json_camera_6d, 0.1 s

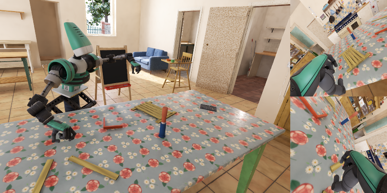R -429 245 869, 5 99 11, 97 -8 22, 25, tips 17 19 107, 16 75 108, 6 43 74, -10 40 66, -21 39 60. L -89 -217 1600, 11 98 18, -64 -7 77, 25, tips 16 -19 106, 17 -74 107, 6 -43 74, -10 -40 66, -21 -39 60. Base. Camera 1424, 6 -92 -38
{"right": {"position": [-0.429, 0.245, 0.869], "rotation": [-0.223, -0.092, 0.971, 0.973, -0.076, 0.216], "gripper": 0.025, "thumb": [0.017, 0.019, 0.107], "index": [0.016, 0.075, 0.108], "middle": [0.006, 0.043, 0.074], "ring": [-0.010, 0.040, 0.066], "little": [-0.021, 0.039, 0.060]}, "left": {"position": [-0.089, -0.217, 1.600], "rotation": [-0.761, 0.200, -0.618, -0.640, -0.070, 0.765], "gripper": 0.025, "thumb": [0.016, -0.019, 0.106], "index": [0.017, -0.074, 0.107], "middle": [0.006, -0.043, 0.074], "ring": [-0.010, -0.040, 0.066], "little": [-0.021, -0.039, 0.060]}, "base": [0.000, 0.000, 0.000]}

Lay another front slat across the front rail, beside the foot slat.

{"right": {"position": [-0.453, 0.276, 0.836], "rotation": [-0.214, -0.056, 0.975, 0.976, -0.046, 0.212], "gripper": 0.025, "thumb": [0.017, 0.019, 0.107], "index": [0.016, 0.075, 0.108], "middle": [0.007, 0.043, 0.074], "ring": [-0.010, 0.040, 0.066], "little": [-0.021, 0.039, 0.060]}, "left": {"position": [-0.089, -0.217, 1.600], "rotation": [-0.761, 0.200, -0.618, -0.640, -0.070, 0.765], "gripper": 0.025, "thumb": [0.016, -0.019, 0.106], "index": [0.017, -0.074, 0.107], "middle": [0.006, -0.043, 0.074], "ring": [-0.010, -0.040, 0.066], "little": [-0.021, -0.039, 0.059]}, "base": [0.000, 0.000, 0.000]}
